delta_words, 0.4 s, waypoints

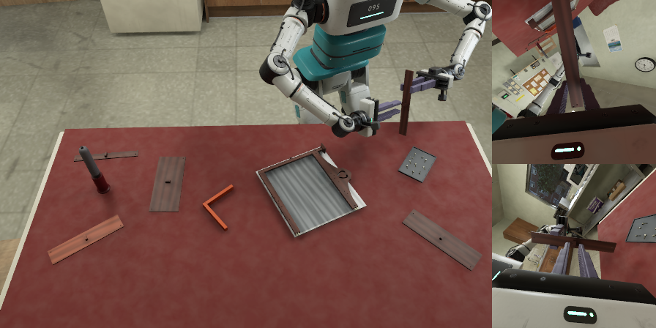R 528 1040 1058, 85 16 50, 6 92 -39, 22. L 572 995 1109, -85 -16 -50, 52 -37 -77, 31. Base. Camera 1235, -1 79 61, 100 2 0

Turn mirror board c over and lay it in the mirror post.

R right 5 down 1 away 3 tipaway 0 close 3 L right 0 tipaway 0 close 10 B500500500
